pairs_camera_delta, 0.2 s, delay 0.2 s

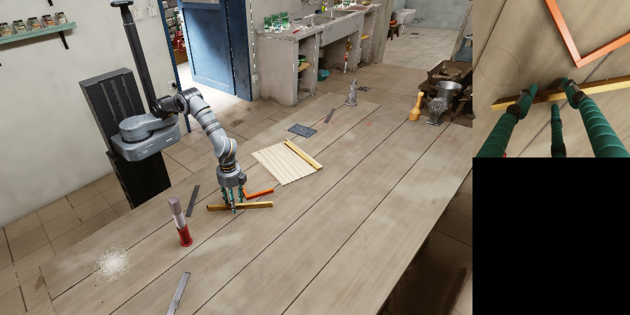R -10 203 1222, 10 81 58, 85 -37 37, 56. Base. Camera 1657, -10 -81 -58

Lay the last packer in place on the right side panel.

position x=+0 y=-2 z=-1 rotation rx=+0.1 ry=+0.8 rz=+0.6 | base forward=+0 left=+0 turn_left=+0.0
